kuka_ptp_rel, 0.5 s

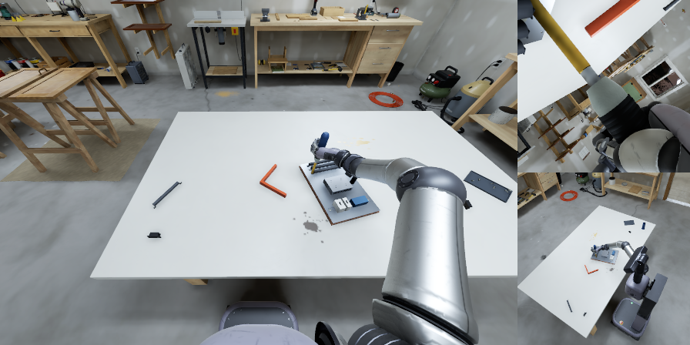R joints 104 33 13 61 -90 53 -54, 704 -255 917, 100 0 -8, -1 99 -14, 0, tips 14 56 98, 17 61 105, 4 32 102, -10 44 101. Torso joints 740. Base. Head 0 50. Camera 129 -2 1409, 65 0 -76, 0 -100 0

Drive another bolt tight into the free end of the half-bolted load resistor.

PTP_REL {A1 0.43, A2 0.24, A3 -0.14, A4 0.63, A5 0.00, A6 0.00, A7 -0.32}
SET_ring({ring_x -0.1, ring_y 0.3, ring_z 1.1})
